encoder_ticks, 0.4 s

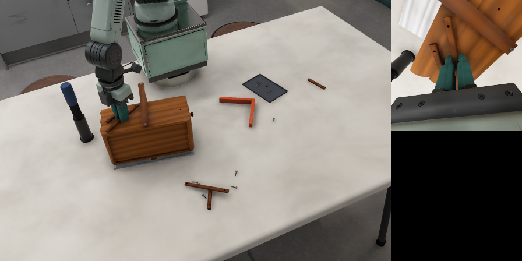R joints 21 37 -16 116 19 30 6, 356 -276 165, 0 0 -100, 85 53 0, 11. Camera 1240 -337 920, -67 22 -70, 39 92 -8
2292,2467,1862,3364,2269,2388,2118,11

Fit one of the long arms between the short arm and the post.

2291,2467,1862,3365,2269,2387,2118,26
